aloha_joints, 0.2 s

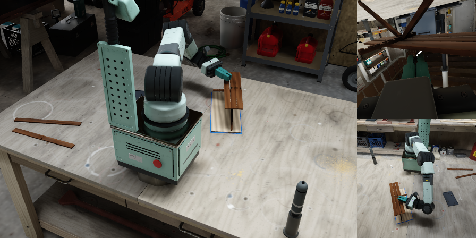R joints -22 81 -12 57 -47 101 -39, 516 -69 156, -33 -94 -13, 94 -33 0, 6. Camera -927 -554 1003, 72 37 -58, 45 -89 -1
[-0.381, 1.420, -0.213, 0.998, -0.829, 1.770, -0.679, 0.07]

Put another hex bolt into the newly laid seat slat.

[-0.384, 1.409, -0.212, 1.031, -0.826, 1.757, -0.662, 0.00]
